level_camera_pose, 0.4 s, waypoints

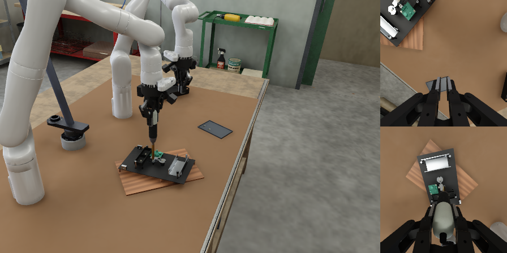R -103 588 1037, 2 100 0, -46 1 -89, 30. L -2 578 1304, 0 100 0, -51 0 86, 11. Camera 829, 3 51 86, 100 -6 0
R474647509502600500454501411030 L499644576500600500449500586011

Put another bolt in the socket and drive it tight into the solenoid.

R474648509502600500454501411021 L500644576501600500449500586011
